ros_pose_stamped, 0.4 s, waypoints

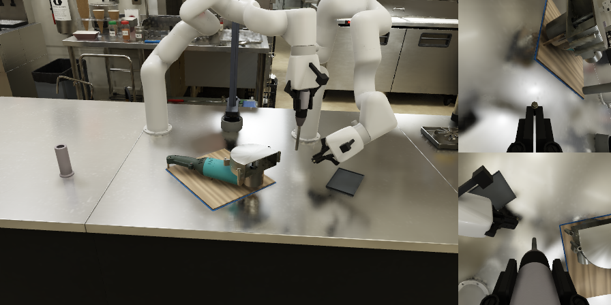R 391 240 279, 17 10 -98, 48 -88 -1, 38. L 388 321 77, 16 -84 -52, -39 -54 75, 2. Camera 1468 48 674, -88 -3 -48, -5 100 3
right_pose: {position: {x: 0.3910, y: 0.2404, z: 0.2794}, orientation: {x: -0.965, y: -0.244, z: -0.092, w: 0.027}}
right_gripper: {position: 0.0375}
left_pose: {position: {x: 0.3877, y: 0.3215, z: 0.0767}, orientation: {x: 0.862, y: -0.137, z: 0.167, w: 0.459}}
left_gripper: {position: 0.0020}

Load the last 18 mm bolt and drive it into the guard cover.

right_pose: {position: {x: 0.3909, y: 0.2404, z: 0.2806}, orientation: {x: -0.965, y: -0.244, z: -0.092, w: 0.026}}
right_gripper: {position: 0.0000}
left_pose: {position: {x: 0.3815, y: 0.3161, z: 0.0768}, orientation: {x: 0.811, y: -0.260, z: 0.242, w: 0.466}}
left_gripper: {position: 0.0000}
